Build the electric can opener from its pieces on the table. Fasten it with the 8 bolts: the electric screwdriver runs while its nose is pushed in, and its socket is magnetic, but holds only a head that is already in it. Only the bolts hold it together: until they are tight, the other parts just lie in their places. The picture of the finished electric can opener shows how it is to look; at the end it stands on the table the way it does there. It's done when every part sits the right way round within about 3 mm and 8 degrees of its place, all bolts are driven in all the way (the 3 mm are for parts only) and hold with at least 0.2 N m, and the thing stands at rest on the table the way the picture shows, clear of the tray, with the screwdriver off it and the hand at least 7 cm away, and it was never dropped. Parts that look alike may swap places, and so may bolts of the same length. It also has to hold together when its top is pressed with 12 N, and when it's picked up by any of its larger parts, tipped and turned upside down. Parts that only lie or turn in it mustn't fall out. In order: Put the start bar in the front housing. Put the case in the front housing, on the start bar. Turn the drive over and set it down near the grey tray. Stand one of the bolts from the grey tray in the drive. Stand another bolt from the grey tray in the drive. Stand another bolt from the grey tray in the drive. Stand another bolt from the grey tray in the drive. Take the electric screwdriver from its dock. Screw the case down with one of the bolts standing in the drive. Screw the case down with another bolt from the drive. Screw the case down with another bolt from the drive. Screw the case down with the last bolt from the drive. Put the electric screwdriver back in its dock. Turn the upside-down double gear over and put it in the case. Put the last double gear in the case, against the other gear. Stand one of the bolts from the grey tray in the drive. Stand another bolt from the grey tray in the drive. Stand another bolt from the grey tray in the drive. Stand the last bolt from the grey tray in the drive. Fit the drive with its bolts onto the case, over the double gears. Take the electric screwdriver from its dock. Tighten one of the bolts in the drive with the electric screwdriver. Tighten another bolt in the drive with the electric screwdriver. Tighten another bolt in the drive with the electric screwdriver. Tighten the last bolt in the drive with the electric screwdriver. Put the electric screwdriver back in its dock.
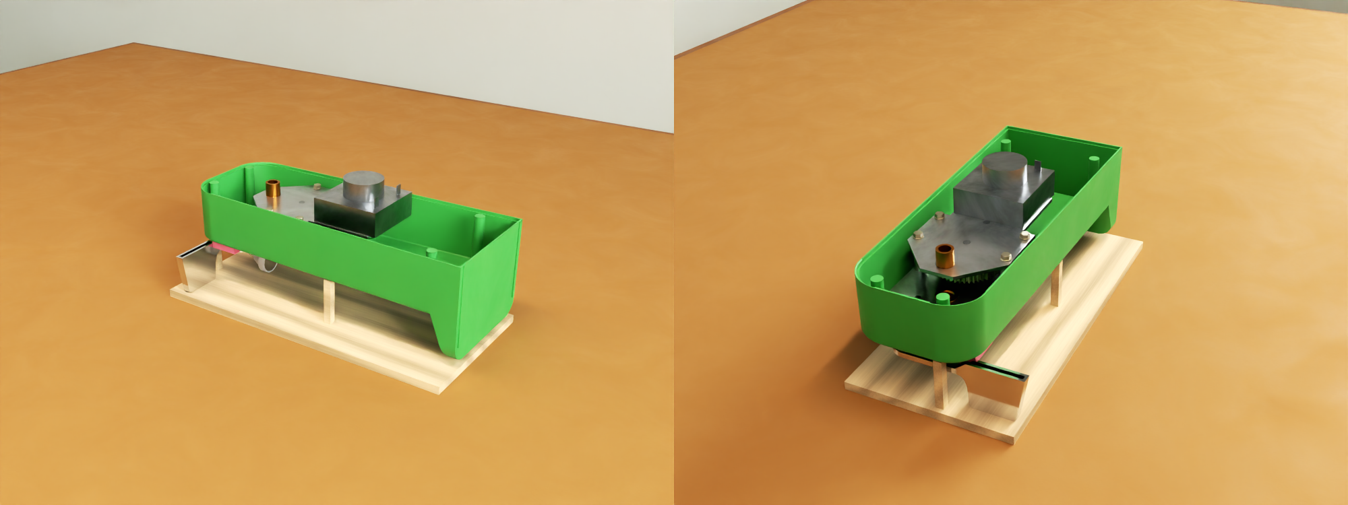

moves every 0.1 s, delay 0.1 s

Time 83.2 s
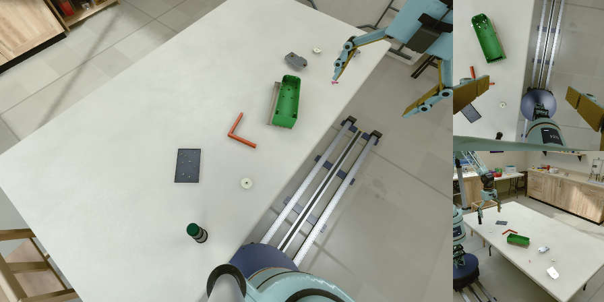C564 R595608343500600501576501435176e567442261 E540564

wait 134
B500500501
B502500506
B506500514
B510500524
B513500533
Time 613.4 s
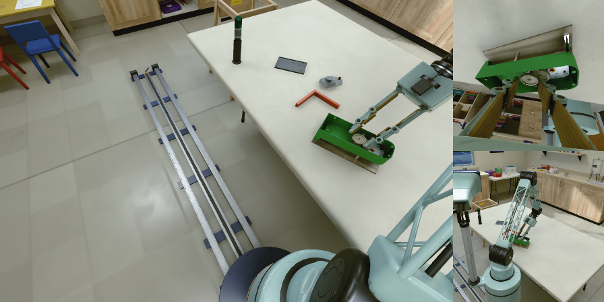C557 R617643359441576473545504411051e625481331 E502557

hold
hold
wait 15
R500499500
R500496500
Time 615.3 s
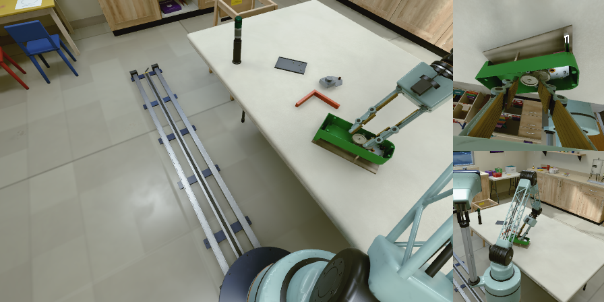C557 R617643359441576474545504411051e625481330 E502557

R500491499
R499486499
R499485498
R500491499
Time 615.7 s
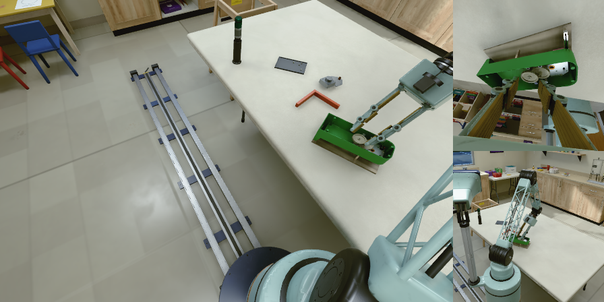C557 R617639359441577474545504411051e623478328 E502557

R500497500
hold
hold
hold
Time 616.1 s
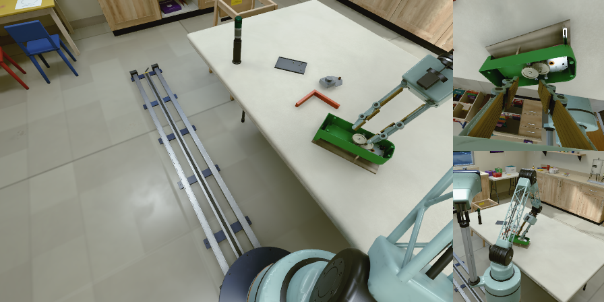C557 R617638359441576474545504411051e623477327 E502557

hold
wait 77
R501500500
R505497502
R510493505
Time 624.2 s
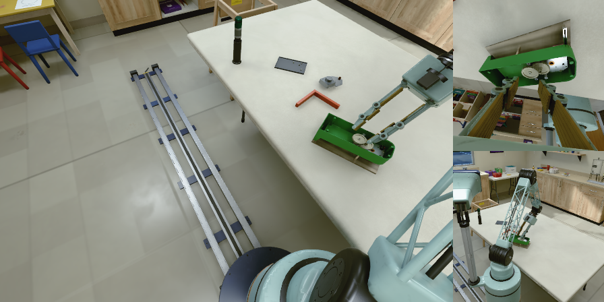C557 R618637359441576474545504411051e623477327 E502557

R521492512
R532495518
R540499521
R541501520
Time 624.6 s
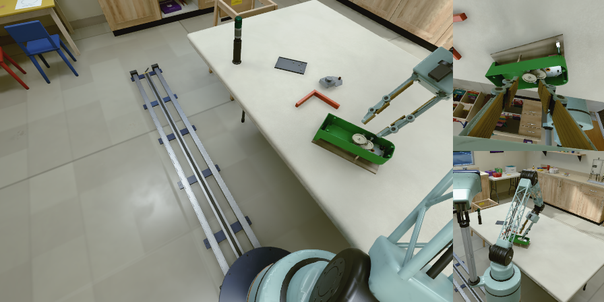C557 R630635365441576473545504411051e628481329 E502557

R533501516
R523502512
R512501506
hold
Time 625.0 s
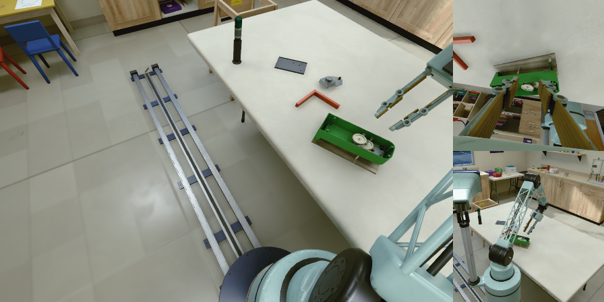C557 R640635370441576473545504411051e634487331 E502557

hold
hold
hold
hold
hold
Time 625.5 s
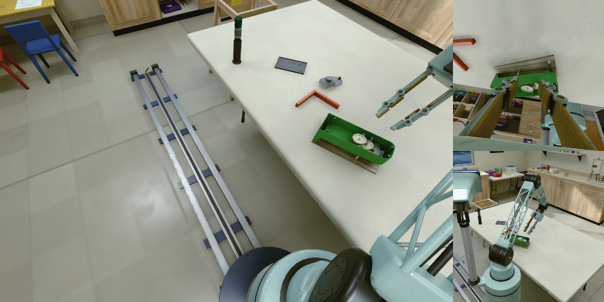C557 R640635370441576474545504411051e634487331 E502557

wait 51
R497500499
R492499496
R483497492500500499500
R476495488499500499500
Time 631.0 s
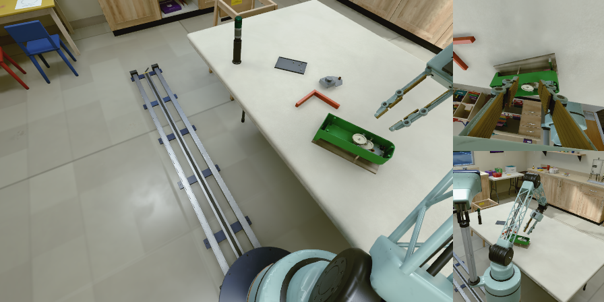C557 R637635369441576473545504411051e631485330 E502557

R469495485498500498500
R466495483498500498500
R466497484498500499500
R472502487498500499500
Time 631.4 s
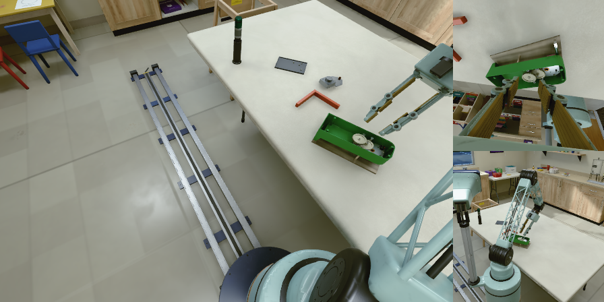C557 R624633362443577472545501411051e623477327 E502557

R480509491498500500500
R487513495
R495515498
R498512499
